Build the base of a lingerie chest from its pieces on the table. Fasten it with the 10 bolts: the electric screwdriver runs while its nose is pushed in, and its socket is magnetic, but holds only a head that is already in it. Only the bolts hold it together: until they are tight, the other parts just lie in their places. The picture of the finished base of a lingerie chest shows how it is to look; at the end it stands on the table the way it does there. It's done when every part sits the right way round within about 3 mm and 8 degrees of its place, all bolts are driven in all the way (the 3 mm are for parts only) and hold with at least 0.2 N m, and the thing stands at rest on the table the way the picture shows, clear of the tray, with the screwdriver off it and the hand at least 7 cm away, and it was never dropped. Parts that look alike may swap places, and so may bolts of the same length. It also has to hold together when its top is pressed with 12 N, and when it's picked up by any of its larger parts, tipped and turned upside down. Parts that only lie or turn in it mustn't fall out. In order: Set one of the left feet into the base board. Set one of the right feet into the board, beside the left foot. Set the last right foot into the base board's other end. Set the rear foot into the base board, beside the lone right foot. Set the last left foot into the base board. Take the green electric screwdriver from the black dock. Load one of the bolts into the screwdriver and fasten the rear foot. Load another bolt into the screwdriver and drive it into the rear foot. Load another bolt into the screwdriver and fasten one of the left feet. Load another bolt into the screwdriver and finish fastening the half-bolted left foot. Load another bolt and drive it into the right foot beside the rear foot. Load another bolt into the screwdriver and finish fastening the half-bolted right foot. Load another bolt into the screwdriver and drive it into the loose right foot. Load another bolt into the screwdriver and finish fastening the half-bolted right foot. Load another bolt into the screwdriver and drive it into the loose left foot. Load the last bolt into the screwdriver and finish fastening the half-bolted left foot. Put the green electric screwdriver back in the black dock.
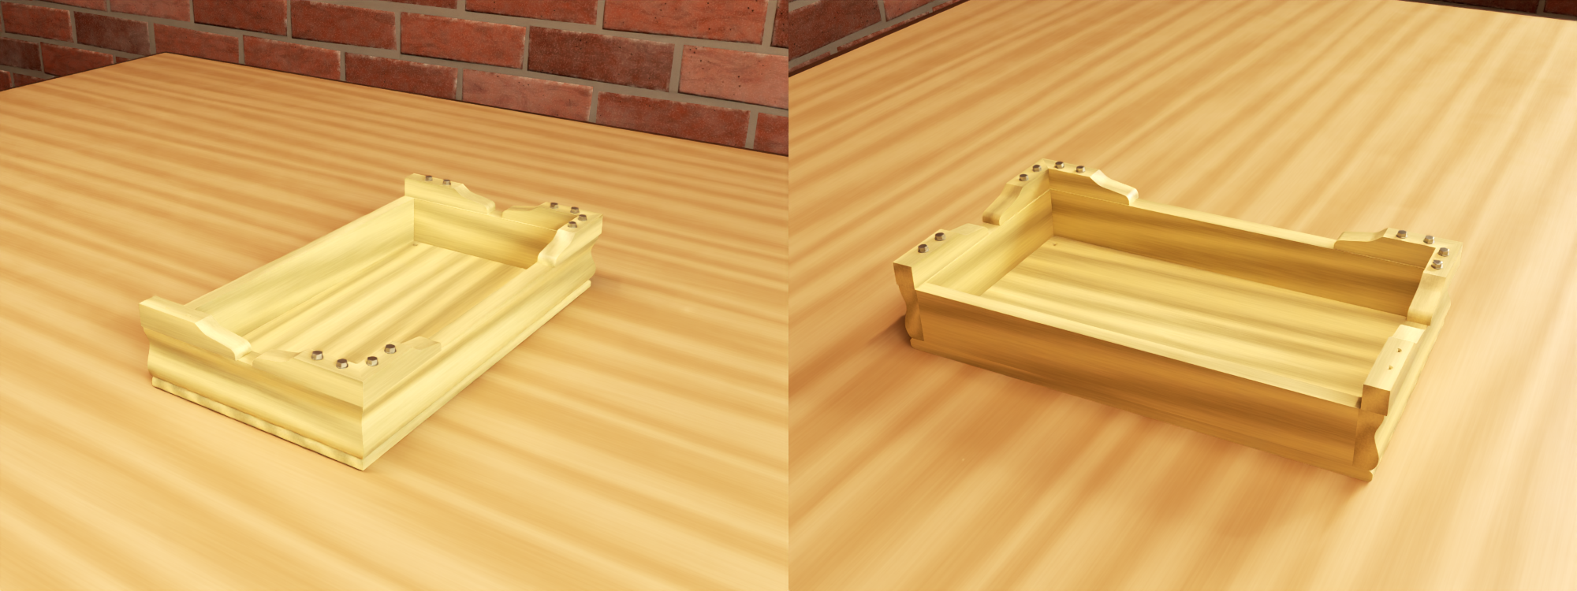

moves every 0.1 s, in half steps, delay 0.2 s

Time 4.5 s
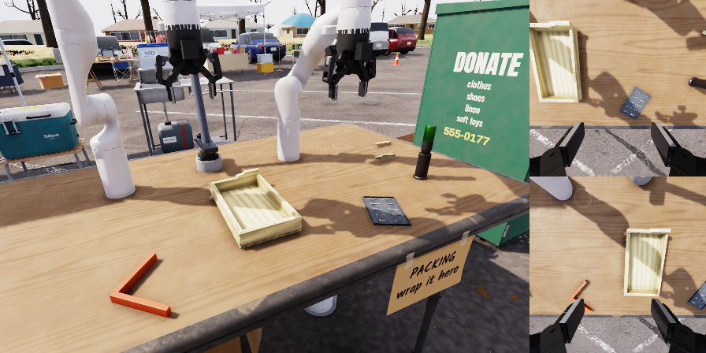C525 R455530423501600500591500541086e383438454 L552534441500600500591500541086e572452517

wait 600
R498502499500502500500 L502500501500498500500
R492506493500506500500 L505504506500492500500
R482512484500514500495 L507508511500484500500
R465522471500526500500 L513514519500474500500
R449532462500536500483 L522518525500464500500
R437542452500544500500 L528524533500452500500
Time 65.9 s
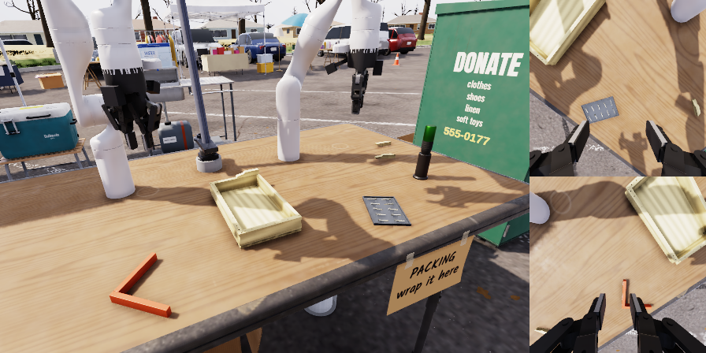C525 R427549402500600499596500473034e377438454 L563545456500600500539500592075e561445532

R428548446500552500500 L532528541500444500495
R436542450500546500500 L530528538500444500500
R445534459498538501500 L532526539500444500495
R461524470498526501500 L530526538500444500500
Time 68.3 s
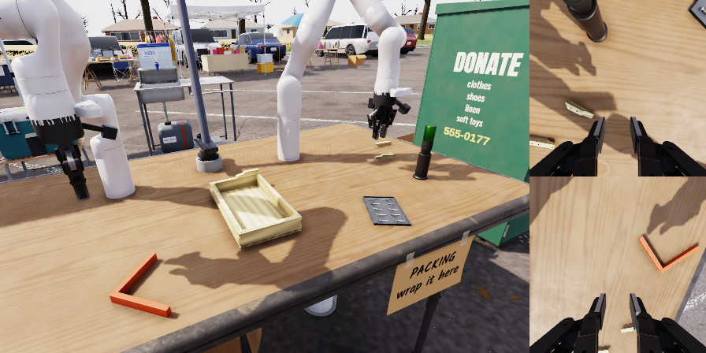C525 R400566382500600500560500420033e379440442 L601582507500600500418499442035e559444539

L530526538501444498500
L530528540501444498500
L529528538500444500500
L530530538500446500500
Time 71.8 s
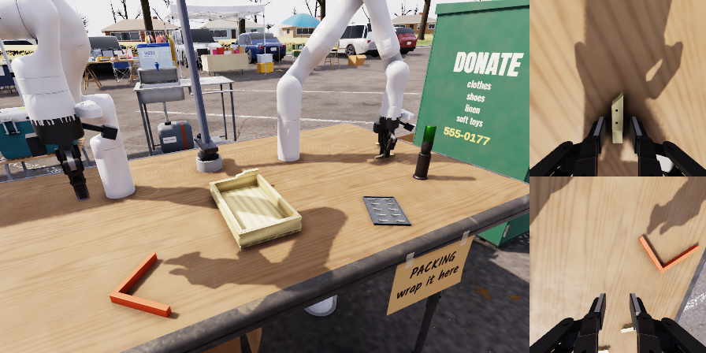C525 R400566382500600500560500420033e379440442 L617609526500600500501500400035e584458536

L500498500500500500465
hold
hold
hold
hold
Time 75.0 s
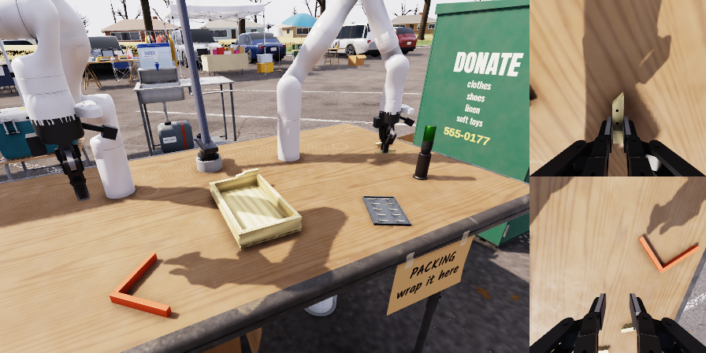C525 R400566382500600500560500420033e379440442 L615602524500600500497500400013e578454537

L429476429500542500500
L428478427500544500500
L424480425499544502500
L423482427499544502500
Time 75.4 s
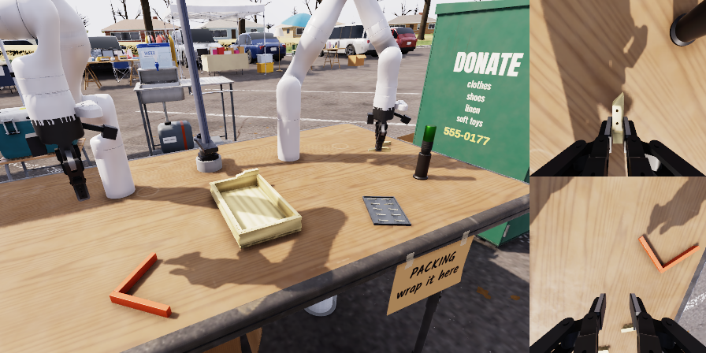C525 R400566382500600500560500420033e379440442 L603595512501600500472500404013e567448532

L421482429500546500500
L420484431500546500500
L420484433500546500500
L415486435499546502500
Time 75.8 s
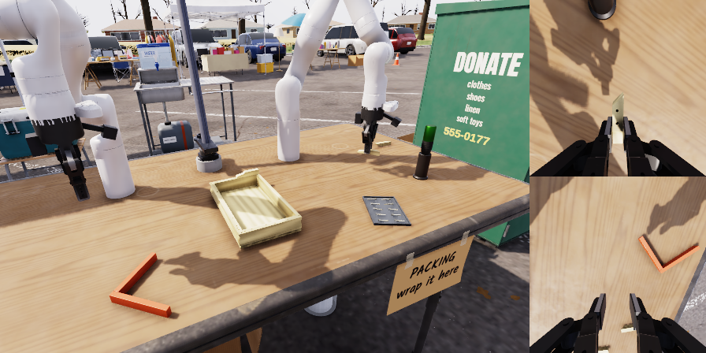C525 R400566382500600500560500420033e379440442 L587591496501600500442500418013e558444526

L414486439499548502500e477494487
L413486443499548502500
L410488446499548502500
L406490449499548502500
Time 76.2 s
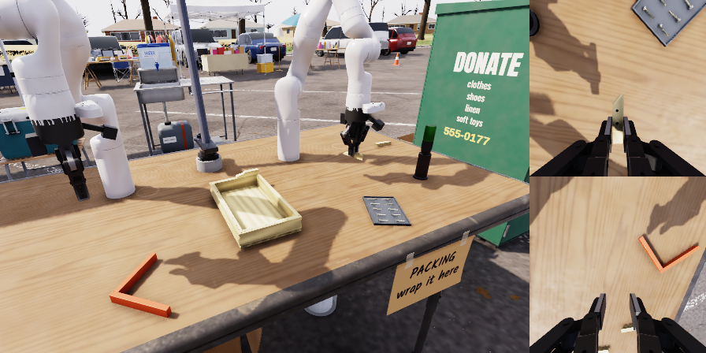C525 R400566382500600500560500420033e379440442 L569588482501600500418501443013e551442522

L402490457499550502500
L401490460500550500500
L400492464500548500500
L399494466499548502500
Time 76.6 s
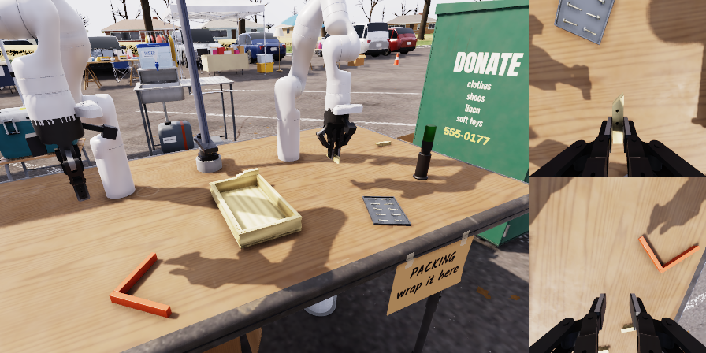C525 R400566382500600500560500420033e379440442 L549586472500600500403500476013e546442518

L396496471499548502500
L395496475499548502500e489508461
L395496482500548500500
L396498486500548500500
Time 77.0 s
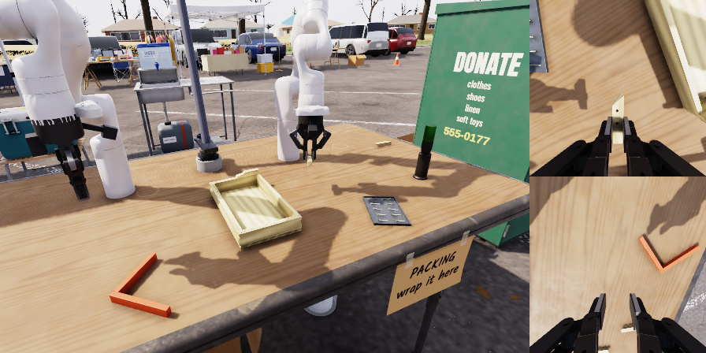C525 R400566382500600500560500420033e379440442 L528584465500600500401500511013e542442511

L395500490499548502500
L393502494499548502500
L392502497499546502500
L392502499500546500500
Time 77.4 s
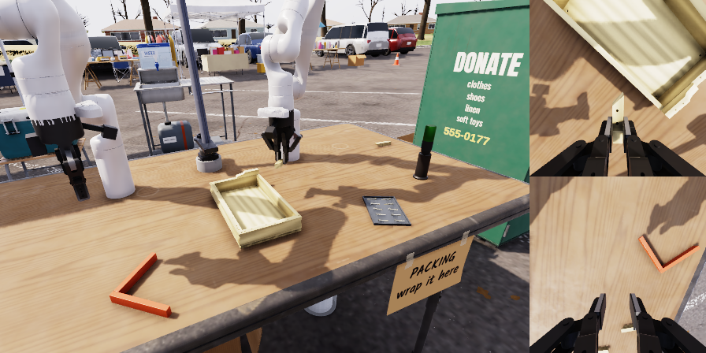C525 R400566382500600500560500420033e379440442 L505584462500600500411500545013e538444501

L395504502500546500500e461522443
L394506504499544502500
L398508505498542501500
L405512505498540499500
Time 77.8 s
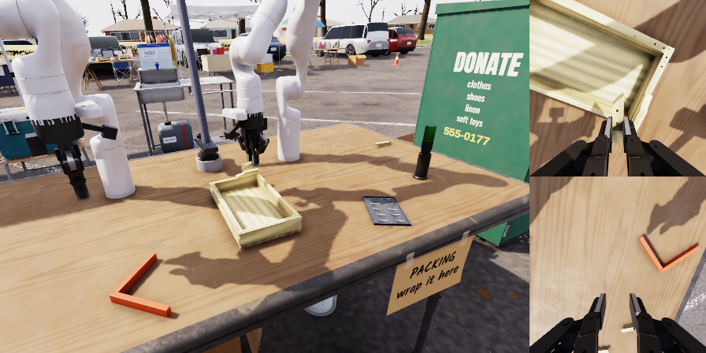C525 R400566382500600500560500420033e379440442 L483584461500600500432500573013e530448489

L424518505500532500500
L445522503499524502500
L470526502499514502500
L485528500
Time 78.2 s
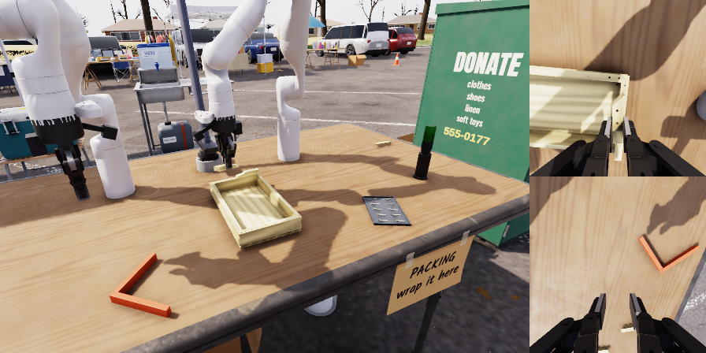C525 R400566382500600500560500420033e379440442 L463587462500600500455500589013e519454479

L496526499
L498520501
L500514500
hold
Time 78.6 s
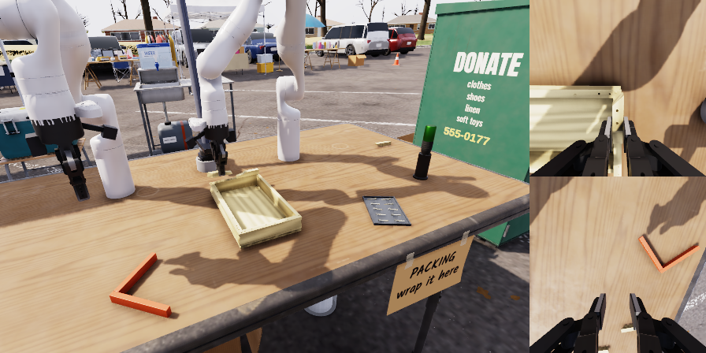C525 R400566382500600500560500420033e379440442 L459592462499600500460500592013e514457474

L502502499
hold
hold
hold
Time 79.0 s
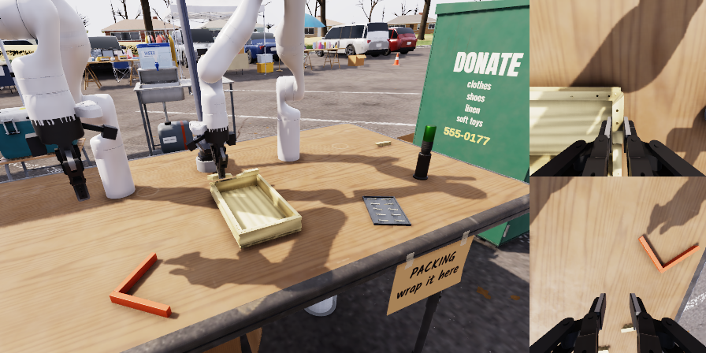C525 R400566382500600500560500420033e379440442 L459595463499600500460500592013e513458473

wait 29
L500502500501502498500
L499504502
L499506502
L500508500
